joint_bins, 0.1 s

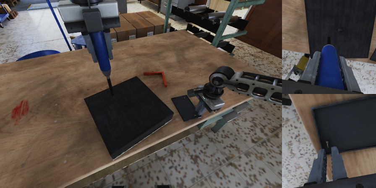R joints 64 57 -84 98 -106 77 -64, 431 -284 799, 0 0 -100, 96 29 0, 11. L joints 108 31 -84 98 -72 103 -90, 416 101 1100, 0 0 -100, 34 -94 0, 31. Torso joints 403. Base. Head -1 48. Camera 119 -1 1274, 67 -1 -75, -1 -100 0

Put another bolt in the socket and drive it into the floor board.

127 128 128 127 127 127 130 25 128 115 128 118 127 127 132 1 128 128 128 128 128 128
